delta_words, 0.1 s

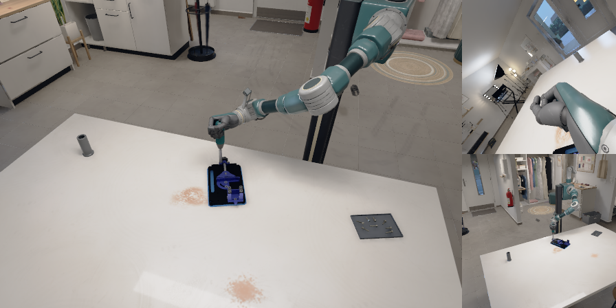R -63 664 843, -22 10 -97, -97 -3 22, 0, tips 35 65 102, 20 39 66, 5 36 69, -9 30 67, -21 28 66. Base. Camera 886, 0 66 75, 100 0 0

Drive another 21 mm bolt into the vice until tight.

R left 2 down 1 away 3 tipaway 0t498501500i500505491m499506485r498510483l498513479 B500500500
